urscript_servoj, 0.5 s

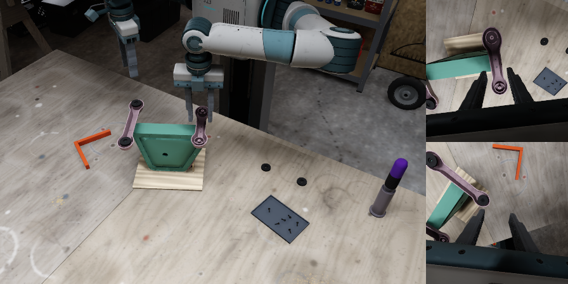R joints 120 26 -98 103 -63 90 -75, 540 -80 306, 0 0 -100, -50 -87 0, 55. L joints 110 39 -95 108 -73 93 -83, 559 187 244, -1 0 -100, -48 88 0, 44. Torso joints 605. Base. Camera 1268 665 976, -61 -37 -70, -53 85 0
servoj([2.0866, 0.4534, -1.7031, 1.7971, -1.1059, 1.5688, -1.3057]) # right
rq_move(146) # right
servoj([1.9251, 0.6884, -1.6594, 1.8807, -1.2684, 1.6204, -1.4561]) # left
rq_move(166) # left
set_torso([0.605])
set_base([0.000, 0.000, 0.0000])

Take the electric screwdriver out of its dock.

servoj([2.0868, 0.4499, -1.7031, 1.7953, -1.1055, 1.5692, -1.3045]) # right
servoj([1.9246, 0.6913, -1.6592, 1.8809, -1.2686, 1.6205, -1.4583]) # left
set_base([0.000, 0.019, -0.0001])
